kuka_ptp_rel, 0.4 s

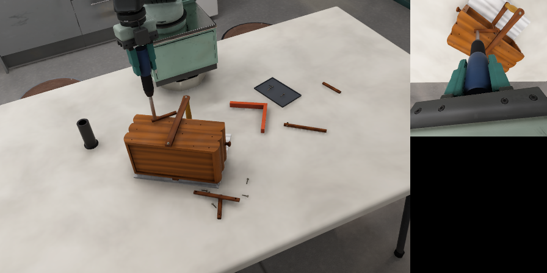R joints 22 10 -4 119 6 44 -39, 372 -195 339, 14 -1 -99, -16 99 -3, 35. Camera 1240 -337 920, -67 22 -70, 39 92 -8

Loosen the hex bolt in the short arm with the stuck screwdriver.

PTP_REL {A1 0.20, A2 -0.04, A3 0.05, A4 0.21, A5 0.45, A6 -0.47, A7 -0.47}
GRIP(56.6)
